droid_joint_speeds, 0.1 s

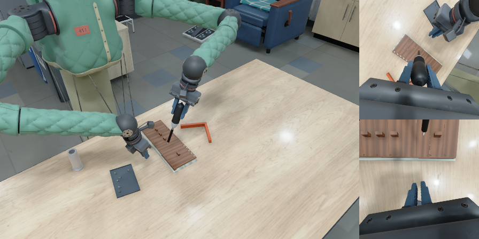R joints 86 42 -110 110 -96 54 -31, 696 -90 823, 1 28 -96, 99 15 5, 10. L joints 80 41 -83 107 -84 78 -4, 731 69 989, -11 -31 -94, -91 -35 22, 32. Torso joints 704. Base. Camera 1422 -450 1693, -61 46 -65, 62 78 -2

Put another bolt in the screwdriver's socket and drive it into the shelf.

[0.07, -0.11, -0.06, -0.12, 0.25, 0.39, -1.23, 0.91, 0.15, -0.01, -0.18, 0.15, -0.29, 0.23, 1.21, 1.00, 0.000, 0.000, 0.000, 0.00]
